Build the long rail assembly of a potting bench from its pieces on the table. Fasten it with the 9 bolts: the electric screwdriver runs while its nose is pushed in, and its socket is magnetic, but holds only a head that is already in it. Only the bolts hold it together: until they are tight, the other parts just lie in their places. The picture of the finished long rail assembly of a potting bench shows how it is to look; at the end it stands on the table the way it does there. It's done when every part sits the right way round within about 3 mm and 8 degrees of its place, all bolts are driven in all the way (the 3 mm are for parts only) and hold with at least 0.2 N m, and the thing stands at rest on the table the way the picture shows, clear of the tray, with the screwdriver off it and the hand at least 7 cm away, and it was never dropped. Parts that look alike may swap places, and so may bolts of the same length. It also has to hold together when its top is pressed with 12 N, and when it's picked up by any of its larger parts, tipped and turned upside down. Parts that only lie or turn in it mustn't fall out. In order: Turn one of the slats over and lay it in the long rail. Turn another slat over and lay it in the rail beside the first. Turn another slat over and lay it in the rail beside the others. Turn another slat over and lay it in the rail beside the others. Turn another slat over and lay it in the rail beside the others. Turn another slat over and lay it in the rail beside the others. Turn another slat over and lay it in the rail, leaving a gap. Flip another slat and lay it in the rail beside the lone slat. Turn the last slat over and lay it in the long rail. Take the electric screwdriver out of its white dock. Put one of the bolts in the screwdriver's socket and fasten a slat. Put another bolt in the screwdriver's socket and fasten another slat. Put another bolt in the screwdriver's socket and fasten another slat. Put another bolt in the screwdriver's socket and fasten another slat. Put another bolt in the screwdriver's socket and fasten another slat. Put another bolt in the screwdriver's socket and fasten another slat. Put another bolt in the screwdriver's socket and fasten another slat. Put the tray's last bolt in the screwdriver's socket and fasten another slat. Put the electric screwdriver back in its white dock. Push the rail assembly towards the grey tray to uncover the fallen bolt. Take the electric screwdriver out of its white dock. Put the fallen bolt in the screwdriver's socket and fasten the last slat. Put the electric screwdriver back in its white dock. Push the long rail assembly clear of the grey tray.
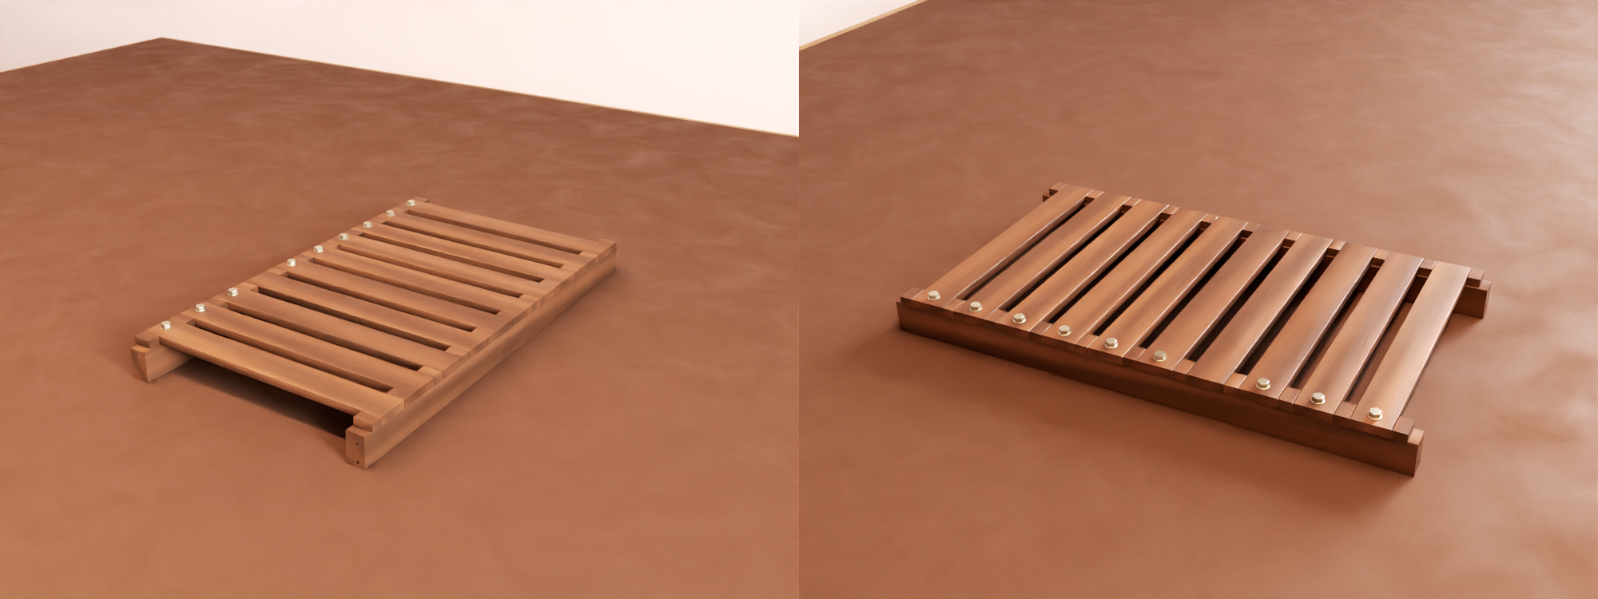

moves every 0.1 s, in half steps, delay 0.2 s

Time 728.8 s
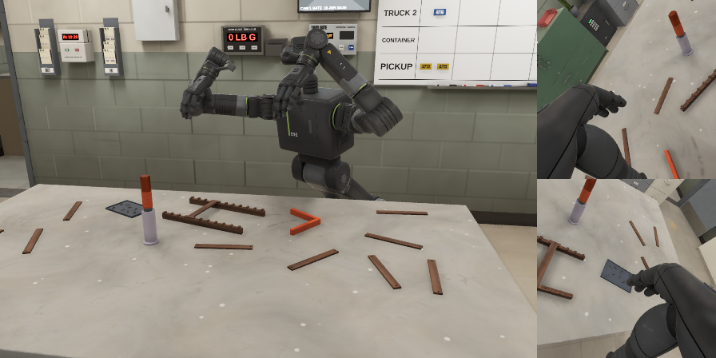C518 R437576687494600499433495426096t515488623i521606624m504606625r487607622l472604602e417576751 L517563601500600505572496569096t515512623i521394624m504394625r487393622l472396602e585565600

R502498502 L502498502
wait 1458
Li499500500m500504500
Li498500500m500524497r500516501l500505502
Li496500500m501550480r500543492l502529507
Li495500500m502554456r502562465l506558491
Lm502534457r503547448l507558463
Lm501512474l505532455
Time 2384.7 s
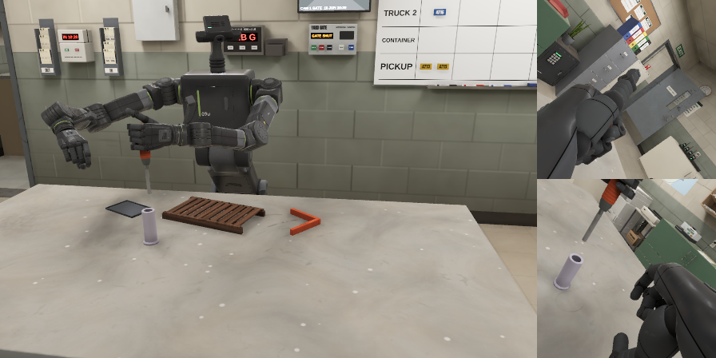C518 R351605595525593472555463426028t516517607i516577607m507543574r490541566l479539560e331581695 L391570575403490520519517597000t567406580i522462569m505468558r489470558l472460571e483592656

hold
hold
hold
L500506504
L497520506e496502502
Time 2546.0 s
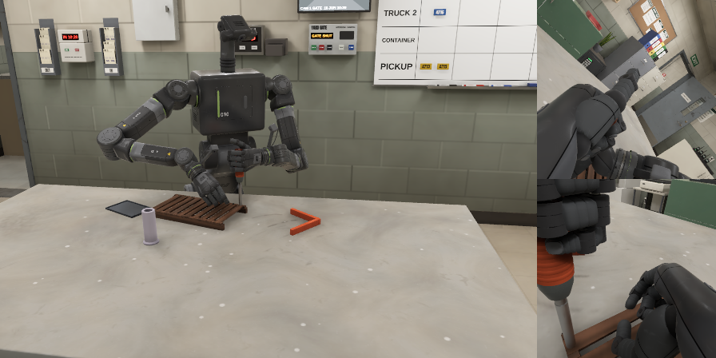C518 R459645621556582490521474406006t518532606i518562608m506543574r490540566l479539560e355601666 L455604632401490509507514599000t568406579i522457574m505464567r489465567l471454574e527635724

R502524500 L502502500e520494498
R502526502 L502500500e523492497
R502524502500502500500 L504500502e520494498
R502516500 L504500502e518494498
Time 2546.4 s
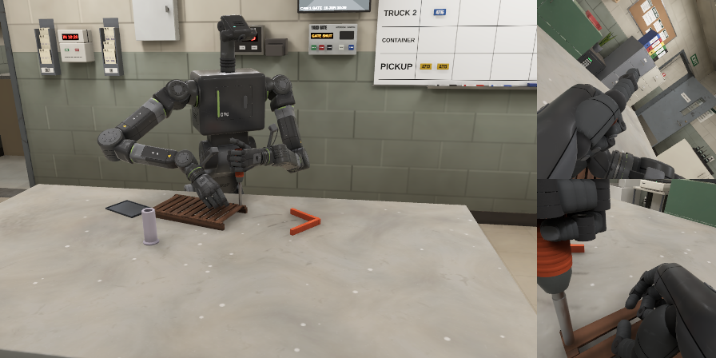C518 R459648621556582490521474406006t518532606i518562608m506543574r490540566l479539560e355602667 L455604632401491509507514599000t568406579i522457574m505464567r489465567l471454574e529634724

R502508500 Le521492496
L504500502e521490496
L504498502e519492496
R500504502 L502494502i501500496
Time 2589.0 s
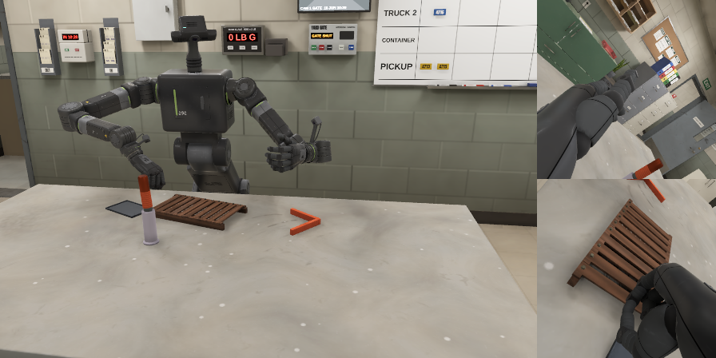C518 R387641646504600495590494458000t517542606i519552607m507545562r490543556l478542551e308582698 L491590589401489497496515599000t564404580i523419605m505416611r487422605l468431591e522613690

R496548498t502510493
R502534496t502510494i502491495
R511520495
R517506494t502510494
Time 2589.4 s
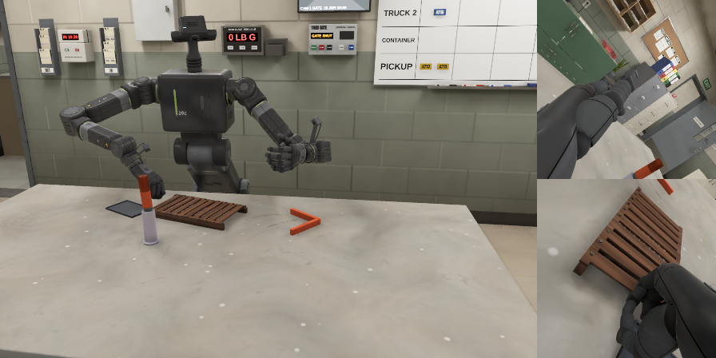C518 R387650645504600495591495458000t517542606i519551607m507545562r490543556l478542551e309585698 L491590589401489497496515599000t564404580i523419605m505416611r487422605l468431591e522613690

R519500492i502492495e516496482
R523496491
R523498491t502509494
R521498490
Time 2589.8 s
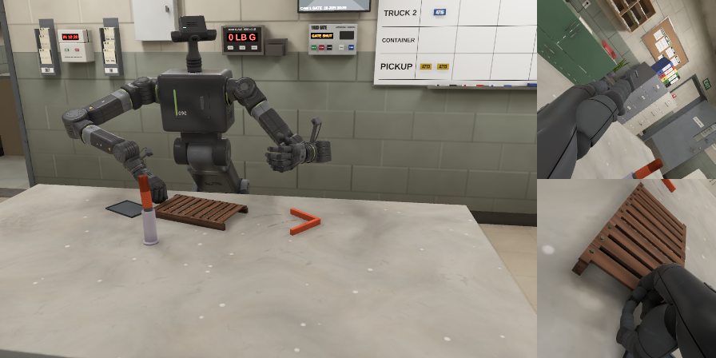C518 R390653643504600495591495458000t517542607i519551608m507545562r490543556l478542551e312587696 L491590589401489497496515599000t564404580i523419605m505416611r487422605l468431591e522613690

R521496490
R521496492
R521498492
R521500492t502509495
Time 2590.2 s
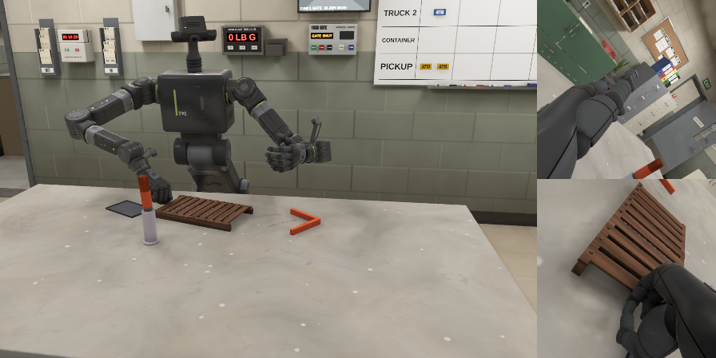C518 R395652641504600495591494458000t517542606i519551607m507545562r490543556l478542551e316587692 L491590589401489497496515599000t564404580i523419605m505416611r487422605l468431591e522613689

R521500492
R519500492
R515500494
hold
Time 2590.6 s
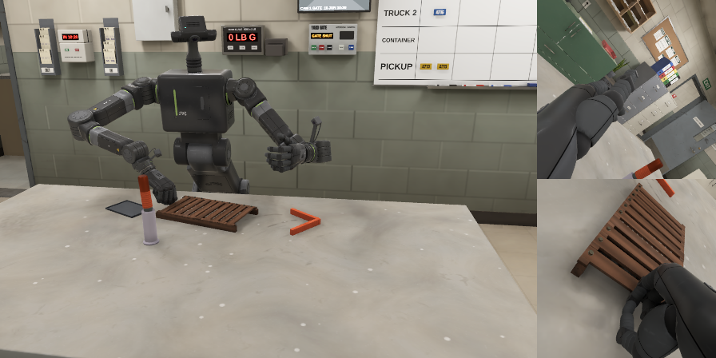C518 R399652639504600495591494458000t517542606i519551607m507545562r490543556l478542551e320588690 L491590589401489497496515599000t564404580i523419605m505416611r487422605l468431591e522613689

hold
R500500502
hold
hold
hold
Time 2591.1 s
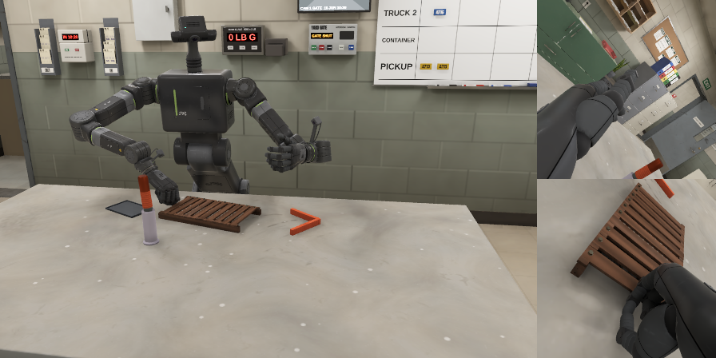C518 R401652638504600495591494458000t517541606i519551607m507545562r490543556l478542551e321588689 L491590589401489497496515599000t564404580i523419605m505416611r487422605l468431591e522613689

hold
R493496505
R483490510
R474470513t501507496i501495497m500500502r500500501l501499501
R472446515t501503498i501498499m500499507r500499504l501498503
R466426512t500494500i499507500m500497508r500498508l500499505
R454418513t500497500i499505500m499499508r500499505l501498507e461452520
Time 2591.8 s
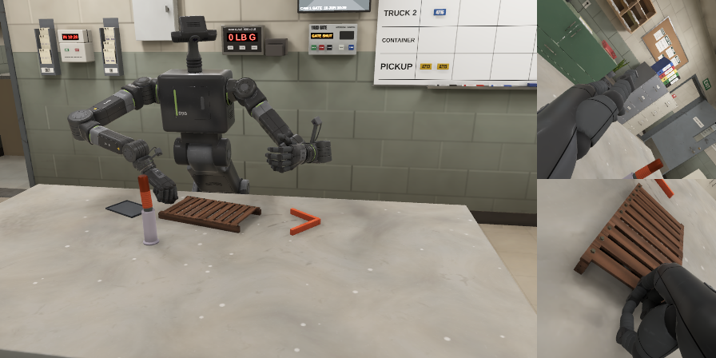C518 R399650640504600495591495458000t517542606i519551607m507545563r490543556l478542551e319587690 L492590589401488497496515599000t564404580i523419605m505416611r487422605l468431591e523613689

R440426513t500494500i499507500m499500506l500499505
R426438515t500497500i499502500r500500502l500499503
R418448516t500493501i499506500
R416446514t500495501i499501500r500500502
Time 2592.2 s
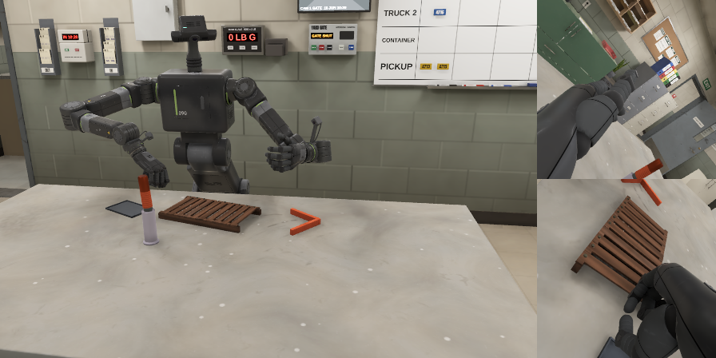C518 R390634642504600494591494458000t517538606i519557608m506543573r490541563l479539558e310578695 L492590589401489497496515599000t564404580i523419605m505416611r487422605l468431591e522613690

R416446512t500493501i499506500r500500502
R412446510t500497500i500502500
R414446510t500495499i499507500e464472548
R416448512t500497500i500502500
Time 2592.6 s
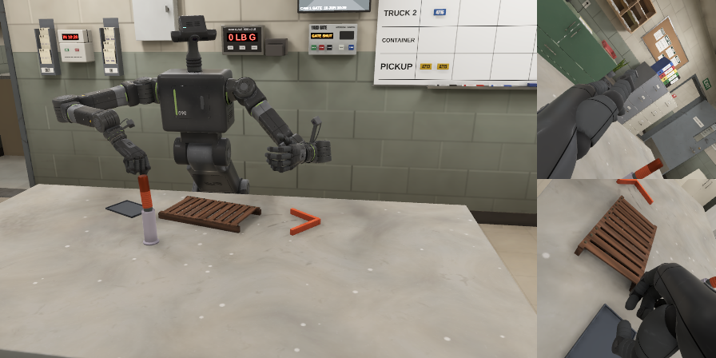C518 R372624644504600494591494458006t517531607i518561608m506543574r490541565l478539559e299573706 L491590589401489497496515599000t564404580i523419605m505416611r487422605l468431591e522613690

R432458510t500494500i499506500
R451468506t499491501i499510500
R473484505t499491500
hold
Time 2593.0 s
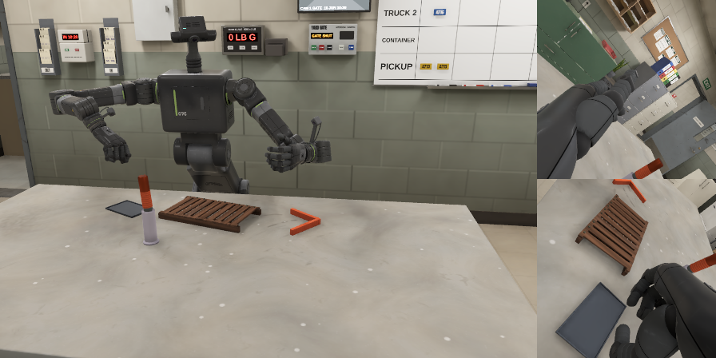C518 R356613646504600494591494458014t517526607i517567608m506543574r490541566l479539559e293569716 L491590589401489497496515599000t564404580i523419605m505416611r487422605l468431591e523614689

hold
hold
hold
hold
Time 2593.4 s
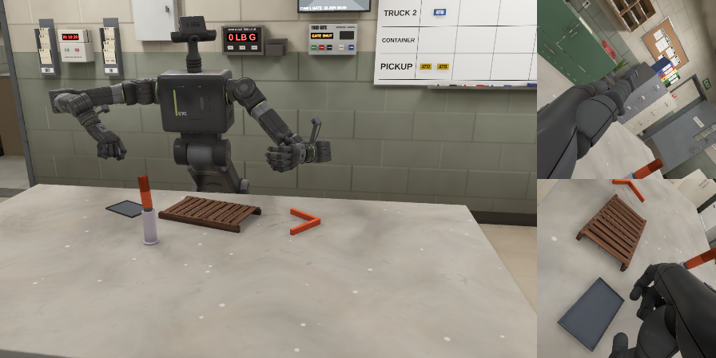C518 R352612647504600495591494458028t516517607i516576608m506543574r490541566l479539559e292568718 L491590589401489497496515599000t564404580i523419605m505416611r487422605l468431591e523614689

hold
hold
hold
hold
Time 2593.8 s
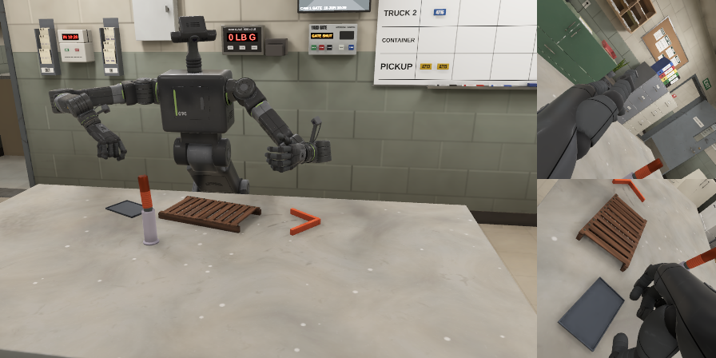C518 R352612647504600495591494458028t516517607i516576608m506543574r490541566l479539559e292568718 L491590589401489497496515599000t564404580i523419605m505416611r487422605l468431591e523614689

hold
hold
hold
hold
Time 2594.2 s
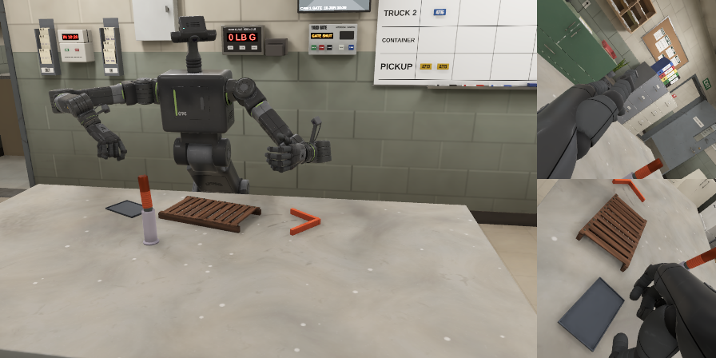C518 R352612647504600495591494458028t516517607i516576608m506543574r490541566l479539559e292568718 L491590589401489497496515599000t564404580i523419605m505416611r487422605l468431591e523614689

done
